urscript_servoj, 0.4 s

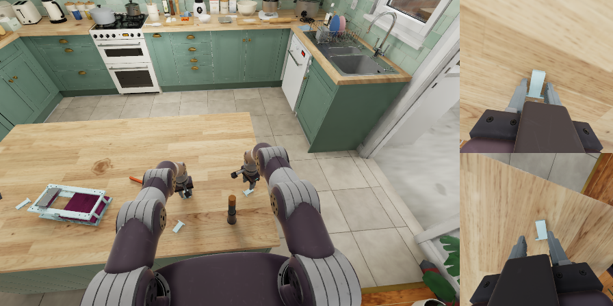R joints -4 84 10 51 0 35 65, 559 -154 63, 0 0 -100, -88 -48 0, 44. L joints -1 96 7 39 0 38 12, 558 183 12, -1 0 -100, 20 -98 0, 37. Torso joints 855. Base. Camera 22 -7 967, 64 -6 -76, -9 -100 0
servoj([-0.0699, 1.4641, 0.1731, 0.8918, -0.0074, 0.6097, 1.1431]) # right
rq_move(135) # right
servoj([-0.0115, 1.6833, 0.1162, 0.6871, 0.0034, 0.6555, 0.2084]) # left
rq_move(153) # left
set_torso([0.855])
set_base([0.000, 0.000, 0.0000])

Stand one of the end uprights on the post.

servoj([-0.0108, 1.6769, 0.1222, 0.6939, 0.0043, 0.6460, 0.2069]) # left
set_base([0.000, 0.000, -0.0001])
